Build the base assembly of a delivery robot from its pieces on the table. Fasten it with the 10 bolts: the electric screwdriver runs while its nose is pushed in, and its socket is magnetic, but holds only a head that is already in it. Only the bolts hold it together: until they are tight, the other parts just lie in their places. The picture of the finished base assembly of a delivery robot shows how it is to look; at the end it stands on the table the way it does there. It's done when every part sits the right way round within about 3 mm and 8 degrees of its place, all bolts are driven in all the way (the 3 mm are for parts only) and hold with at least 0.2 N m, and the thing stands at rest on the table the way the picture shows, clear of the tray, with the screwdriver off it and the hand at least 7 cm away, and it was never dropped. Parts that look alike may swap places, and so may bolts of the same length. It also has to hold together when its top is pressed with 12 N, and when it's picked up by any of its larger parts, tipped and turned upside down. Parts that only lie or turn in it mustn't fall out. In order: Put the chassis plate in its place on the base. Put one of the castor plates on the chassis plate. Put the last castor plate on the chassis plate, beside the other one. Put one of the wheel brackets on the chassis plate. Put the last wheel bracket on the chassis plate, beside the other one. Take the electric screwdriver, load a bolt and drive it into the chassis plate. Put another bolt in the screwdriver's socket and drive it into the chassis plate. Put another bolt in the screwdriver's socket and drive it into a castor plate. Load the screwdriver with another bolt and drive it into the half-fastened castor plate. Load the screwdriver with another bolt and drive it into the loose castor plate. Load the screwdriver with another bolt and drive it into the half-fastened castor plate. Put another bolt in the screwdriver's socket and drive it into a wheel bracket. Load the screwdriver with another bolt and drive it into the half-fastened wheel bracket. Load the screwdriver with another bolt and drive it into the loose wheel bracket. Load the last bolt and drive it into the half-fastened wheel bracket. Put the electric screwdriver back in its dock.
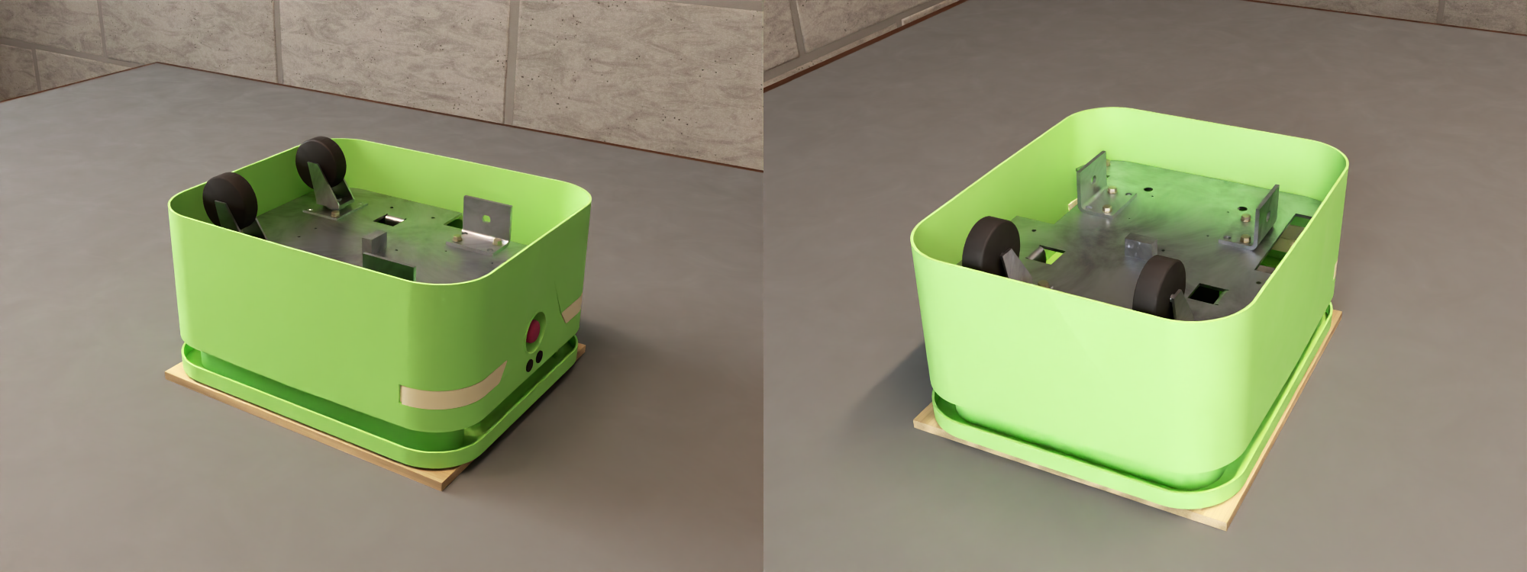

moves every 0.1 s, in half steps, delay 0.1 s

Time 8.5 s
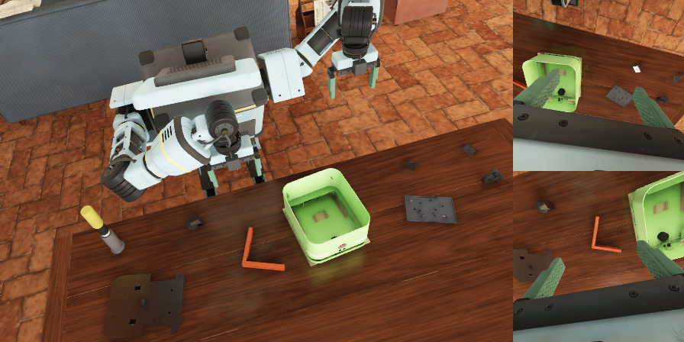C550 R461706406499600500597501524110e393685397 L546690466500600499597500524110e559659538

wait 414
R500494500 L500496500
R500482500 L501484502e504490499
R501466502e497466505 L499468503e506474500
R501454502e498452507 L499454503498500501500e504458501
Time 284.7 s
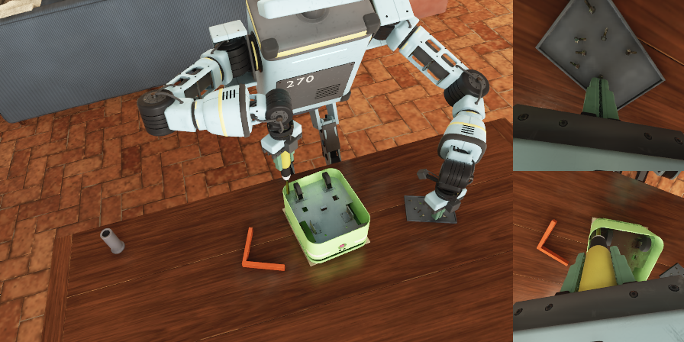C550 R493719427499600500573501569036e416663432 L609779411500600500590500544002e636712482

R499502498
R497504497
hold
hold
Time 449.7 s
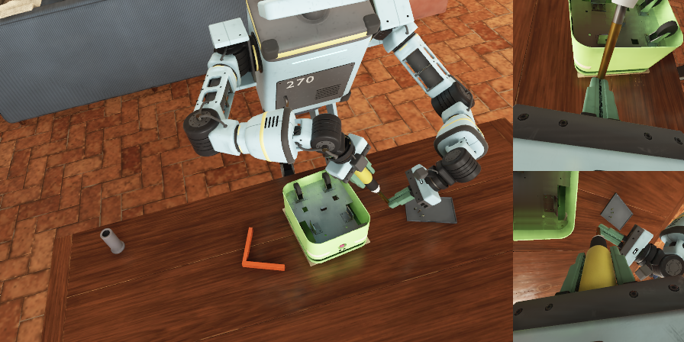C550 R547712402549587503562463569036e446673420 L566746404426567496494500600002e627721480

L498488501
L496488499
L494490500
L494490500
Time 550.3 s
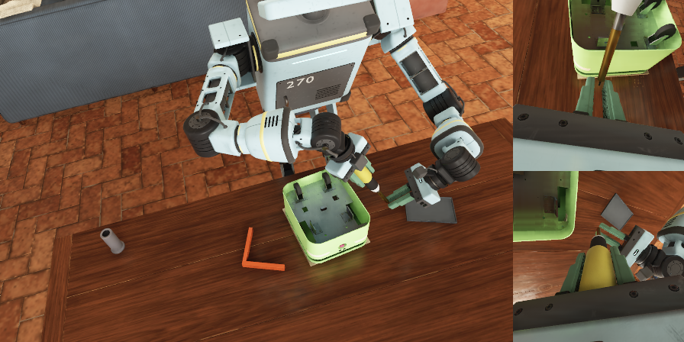C550 R547711403549587503563463568036e446674420 L566745404426567495494500600014e622727480

R463458495499500511500 L533474510495504497500
R432456493499500528500 L544466526482514489500
R410460487497500543500e494438508 L548466537469522483500
R396462485499500555500 L543472543463530476500
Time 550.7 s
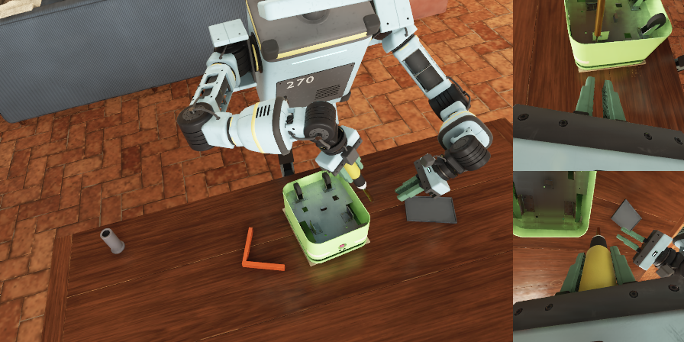C550 R536703401536593502567473569036e443668421 L574739408430571494501510599014e626725482

R396472484499500555500 L536478545460534475500
R402496484499500542500 L533484542462538473500
R422522486498500526500e475494506 L531484538463540472507
R458548493 L528482535465540471500e534478520
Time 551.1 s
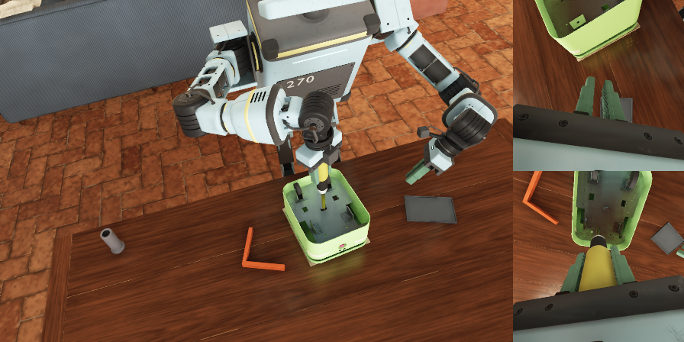C550 R515700397502600500573498569036e442658423 L582734417443581488531535588014e636722489

R487556500501500504500 L530484534469540470505
R500544500 L531482532471542469500
R500534500 L530488532473542469504
R500512500 L530480532475544468500
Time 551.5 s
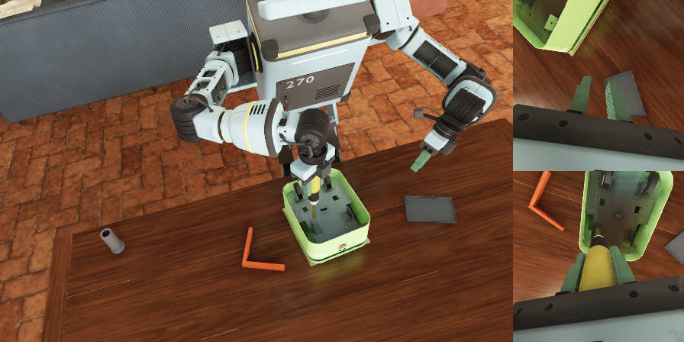C550 R512711397499600500572500569036e439662423 L588731425459590483565542563028e643717494

L528480535477544468504
L531482536481544466500
L533482538482546466508
L534478539484546465500e536448526
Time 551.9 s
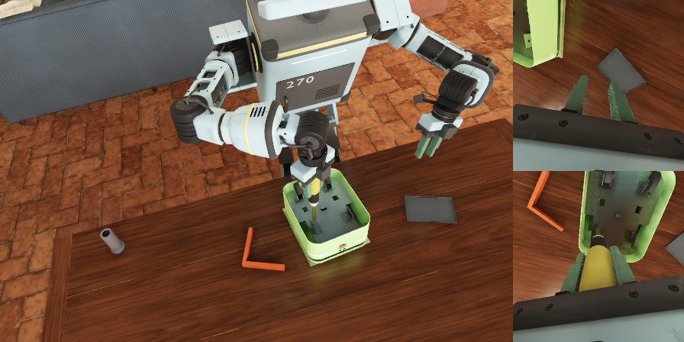C550 R511712397499600500572500569036e439663422 L595726433476595478591529530039e648711498

L535478541487544466500
L535476543490540470500
L530478541494532475500
L525480532496522482500e519468525
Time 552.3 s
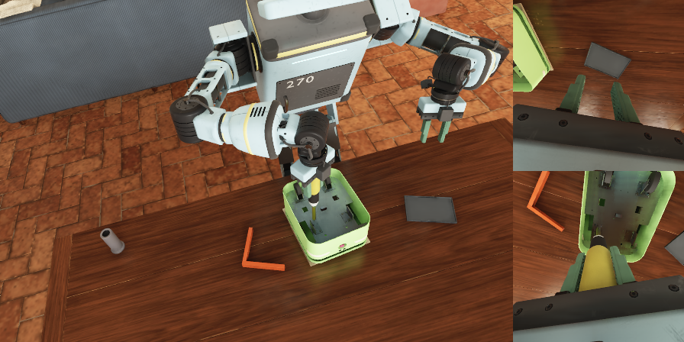C550 R511712397499600500572500569036e439662423 L602721442493596474600507497040e655701505

L517488520499512492500
L508496510501504497500
hold
L500500500500500500500
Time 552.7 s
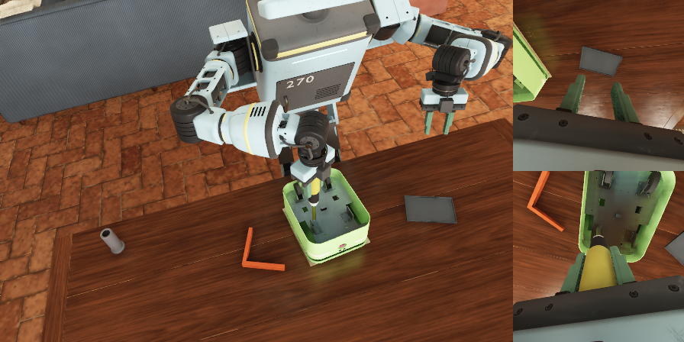C550 R511712397499600500572500569036e439662423 L605719446497597474599501489040e658697509

hold
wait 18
R500504500
R497514499
R497518499
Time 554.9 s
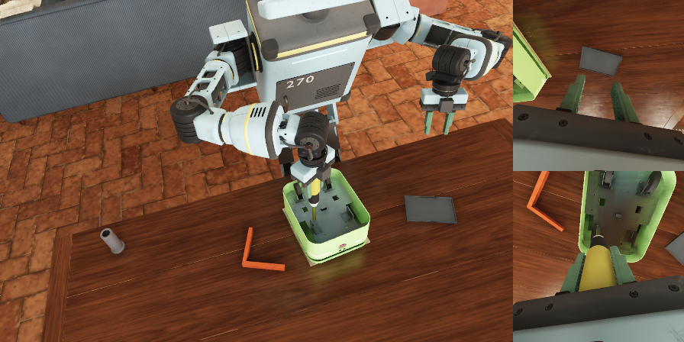C550 R511713397499600500572500569036e439663422 L605719446496597474599501489040e658697509

R497516499
R497514499
R500512500
R500508500
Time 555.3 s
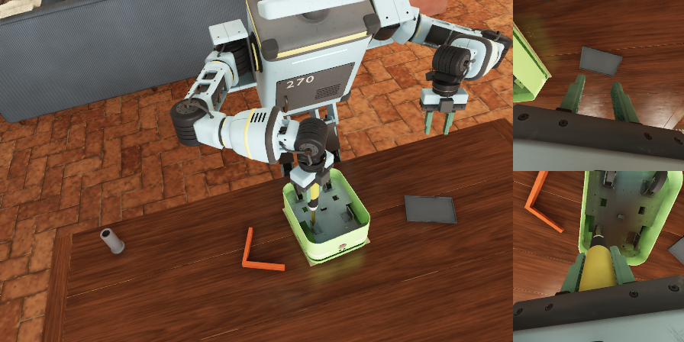C550 R511717396499600500572500569036e439665422 L605719446496597474599501489040e658697509

R500506500
R500504500
hold
hold
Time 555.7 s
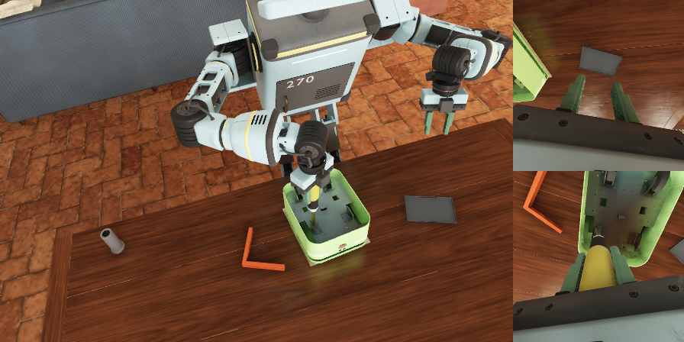C550 R511719396499600500572500569036e439666422 L605719446496597474599501489040e658697509

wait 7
R499502498
R502506493
R501506497
R499502509
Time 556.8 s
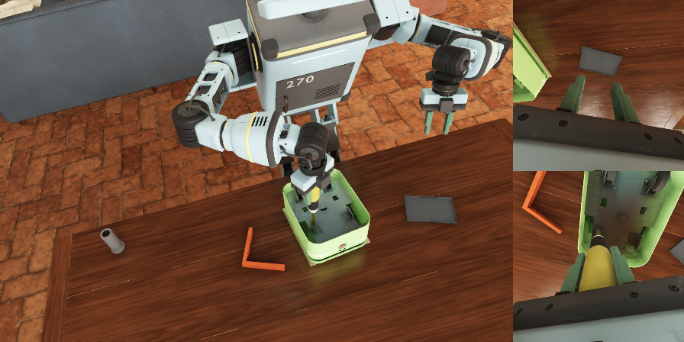C550 R511719396499600501572500569036e439666422 L605719446496597474599501489040e658697509

R498504507
R499504496
R500502494
R499502498
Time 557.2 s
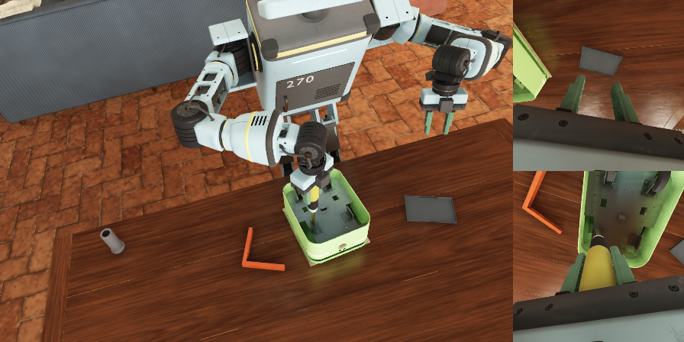C550 R511720396499600501572500569036e438667422 L605719446496597474599501489040e658697509

R500504500
R500508500
R500512500
R500512500
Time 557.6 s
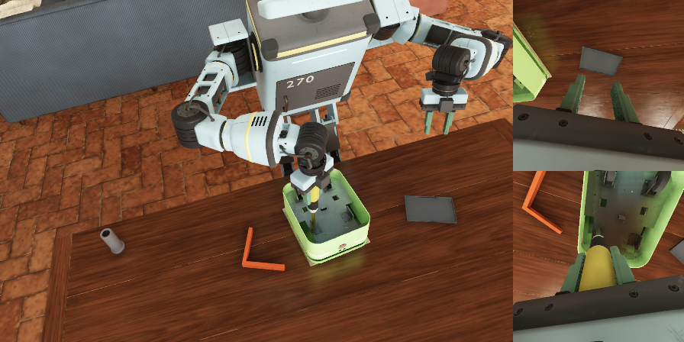C550 R511720396499600500572500569036e439667422 L605719446496597474599501489040e658697509

R499512498
hold
hold
hold
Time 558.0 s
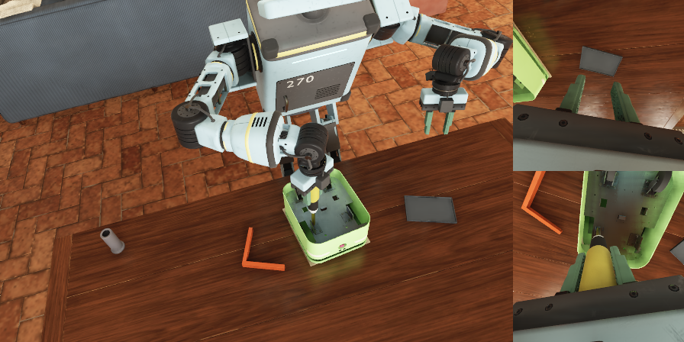C550 R511721396499600501572500569036e439667422 L605719446496597474599501489040e658697509

hold
hold
R501510497
R501510497498502501500
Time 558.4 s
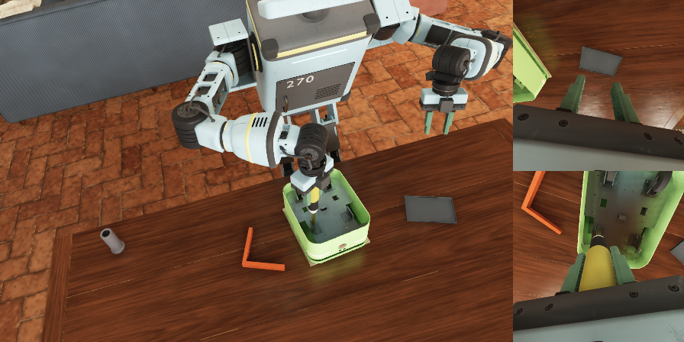C550 R511721396499600501572500569036e439667422 L605719446496597474599501489040e658697509

hold
R500510500
R498508501
R496508499
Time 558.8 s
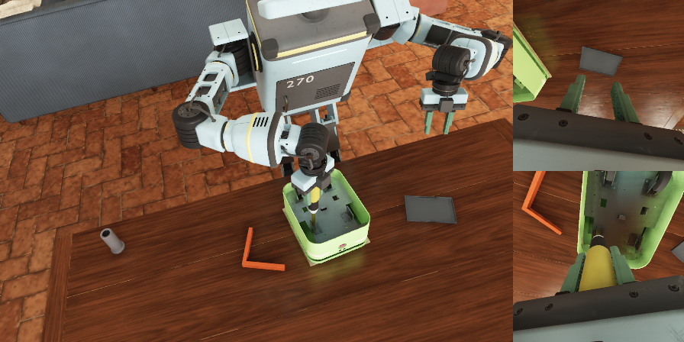C550 R511721397499600500573501568036e439667422 L605719446496597474599501489040e658697509

hold
R497510497
R499510496
R501510496
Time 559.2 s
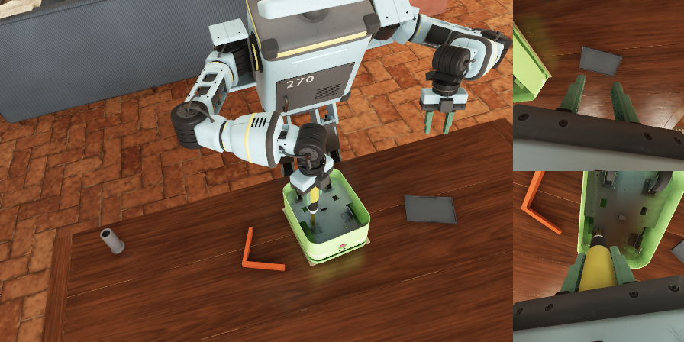C550 R511721397500600500573500568036e438667422 L605719446496597474599501489040e658697509

R501510497498502501500
R502510499498502501500
hold
R500508500
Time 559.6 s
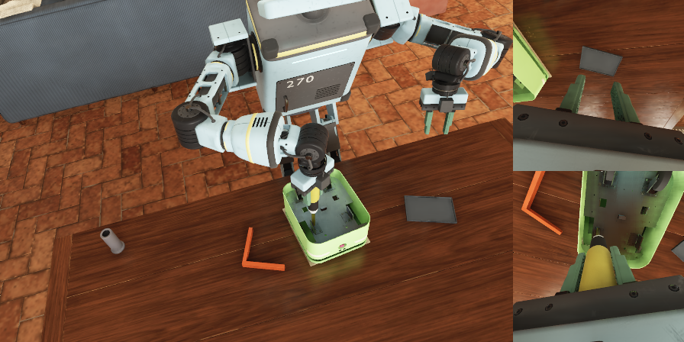C550 R511721397499600500574501568036e439667422 L605719446496597474599501489040e658697509

R498508501
R496508499
R495510497500502500500
R496510495
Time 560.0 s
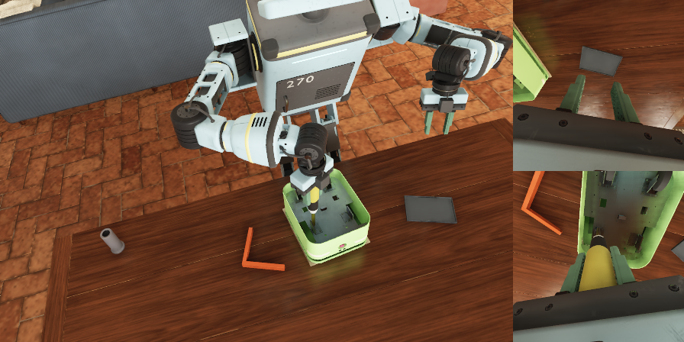C550 R511721397500600500574500568036e438668422 L605719446496597474599501489040e658697509

R499510496
R501510497
hold
hold
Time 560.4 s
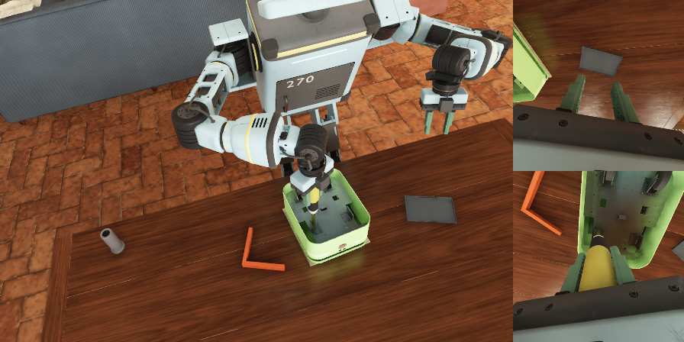C550 R511721397499600500574500567036e438668422 L605719446496597474599501489040e658697509

hold
R499510498500502500500
hold
hold
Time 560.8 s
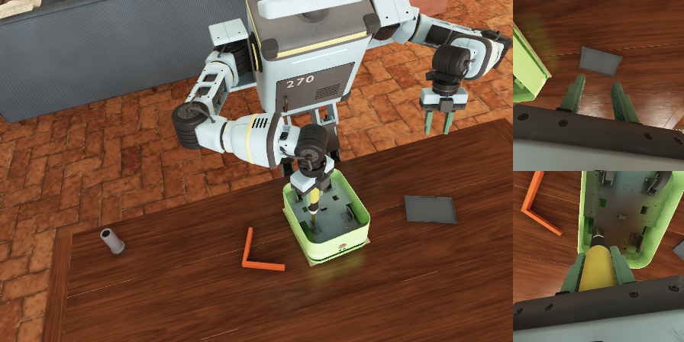C550 R511722397499600500574500567036e439668422 L605719446496597474599501489040e658697509

R499498498
R499498498500500500500
hold
hold
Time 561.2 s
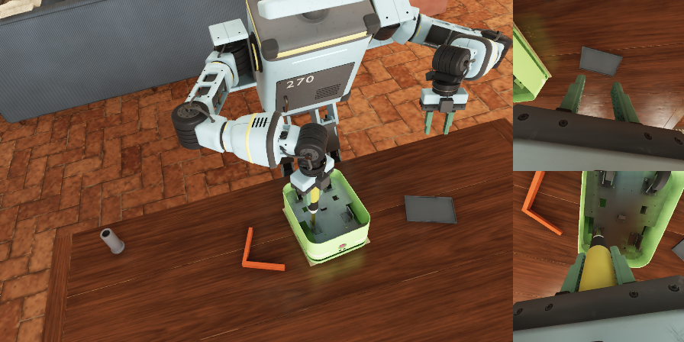C550 R511721396499600501574500567036e439667422 L605719446496597474599501489040e658697509

hold
hold
hold
hold
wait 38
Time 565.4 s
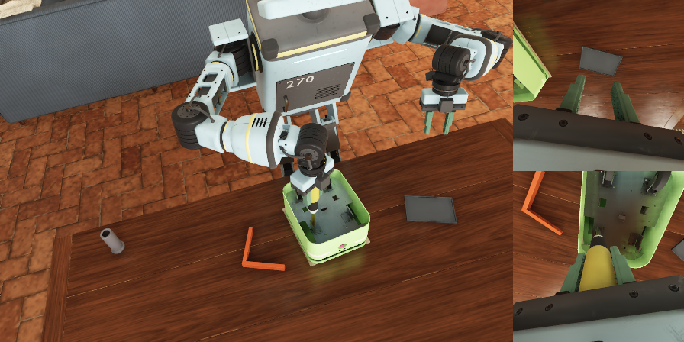C550 R511721396499600501574500567036e439668422 L605719446496597474599501489040e658697509

hold
hold
hold
hold
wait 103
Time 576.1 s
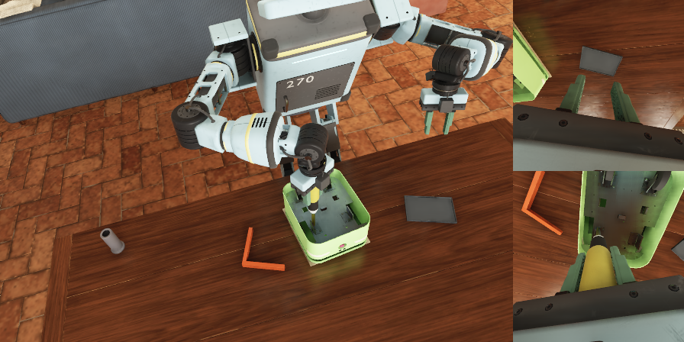C550 R511721396499600501574500567036e439668422 L605719446496597474599501489040e658697509

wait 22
R500502500
R500482500
R499456498
R499426498
